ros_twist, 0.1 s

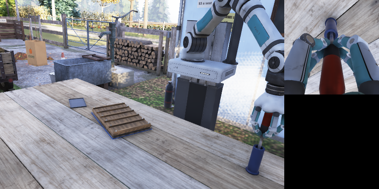R 433 491 936, 1 1 -100, 99 -10 1, 19, tips 0 -19 145, 17 -5 145, 10 14 145, -9 13 145, -16 -5 145. Base. Camera 1223 552 1293, -73 -59 -34, -64 77 5

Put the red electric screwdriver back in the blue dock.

twist: {linear: {x: -0.001, y: -0.001, z: -0.086}, angular: {x: 0.00, y: 0.00, z: 0.00}}
gripper: {position: 0.004}
thumb: {thumb_x: 0.000, thumb_y: 0.000, thumb_z: 0.000}
index: {index_x: 0.000, index_y: 0.000, index_z: 0.000}
middle: {middle_x: 0.000, middle_y: 0.000, middle_z: 0.000}
ring: {ring_x: 0.000, ring_y: 0.000, ring_z: 0.000}
little: {little_x: 0.000, little_y: 0.000, little_z: 0.000}
cmd_vel: {linear: {x: 0.000, y: 0.000}, angular: {z: 0.00}}
